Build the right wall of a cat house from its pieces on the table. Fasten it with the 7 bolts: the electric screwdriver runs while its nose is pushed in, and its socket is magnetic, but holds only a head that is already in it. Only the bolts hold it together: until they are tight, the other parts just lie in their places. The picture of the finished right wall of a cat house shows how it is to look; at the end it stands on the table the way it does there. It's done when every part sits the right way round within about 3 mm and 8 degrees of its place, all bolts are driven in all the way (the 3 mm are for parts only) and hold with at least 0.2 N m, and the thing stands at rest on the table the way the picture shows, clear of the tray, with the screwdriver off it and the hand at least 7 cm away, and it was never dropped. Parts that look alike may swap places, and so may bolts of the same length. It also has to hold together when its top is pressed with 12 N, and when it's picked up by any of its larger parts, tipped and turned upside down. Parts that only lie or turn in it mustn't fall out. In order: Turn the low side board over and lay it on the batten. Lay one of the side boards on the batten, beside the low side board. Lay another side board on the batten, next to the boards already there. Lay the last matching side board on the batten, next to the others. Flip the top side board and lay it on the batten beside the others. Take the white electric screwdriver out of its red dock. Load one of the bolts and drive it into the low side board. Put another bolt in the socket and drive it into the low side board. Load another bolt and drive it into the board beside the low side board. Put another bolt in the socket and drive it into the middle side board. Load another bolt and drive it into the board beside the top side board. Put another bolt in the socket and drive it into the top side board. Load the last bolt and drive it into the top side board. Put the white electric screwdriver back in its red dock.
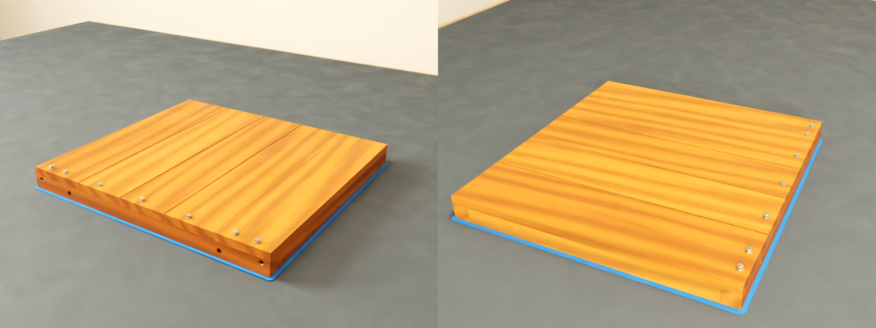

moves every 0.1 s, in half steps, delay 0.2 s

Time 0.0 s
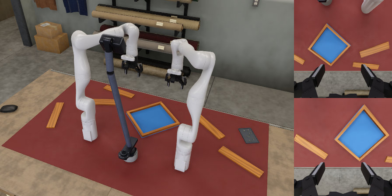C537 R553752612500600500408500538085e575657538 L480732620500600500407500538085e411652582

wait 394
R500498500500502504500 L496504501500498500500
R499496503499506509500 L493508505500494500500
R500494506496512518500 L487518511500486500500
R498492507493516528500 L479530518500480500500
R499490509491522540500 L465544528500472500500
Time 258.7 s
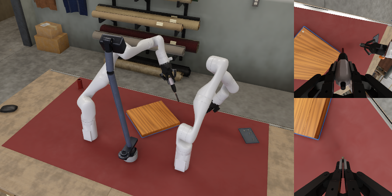C537 R608807609456588515572525565002e602679564 L551762644538586466585453475029e468682614

R405486542513504523500
R409488538510504522500e501506508
R421486534509504518500
R435486531507502514500
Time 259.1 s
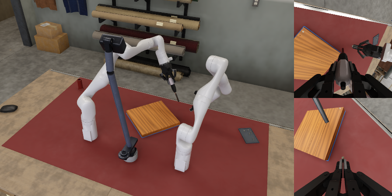C537 R587804618442578523569532565002e602679564 L551762644538586466585453475029e468682614

R450486525506502511500
R465490519503502508500
R477492513502502506500
R488496509
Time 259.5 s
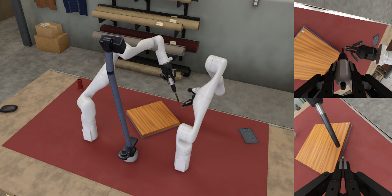C537 R573801625435571528567536565002e601679566 L551762644538586466585453475029e468682614

R495498504
R498498501
R500498500
hold
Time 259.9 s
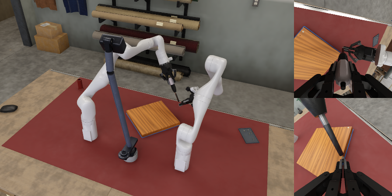C537 R569800627434569529567537565002e601679566 L551762644538586466585453475029e468682614

hold
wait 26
R500498500
R501496502499498498500
R501494504
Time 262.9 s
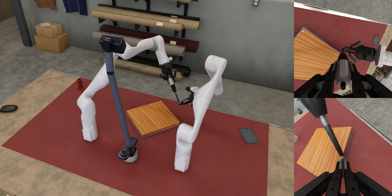C537 R569800627434569529567537565002e601679566 L551762644538586466585453475029e468682614

R500492504
R499494503
R497494503
R499496503
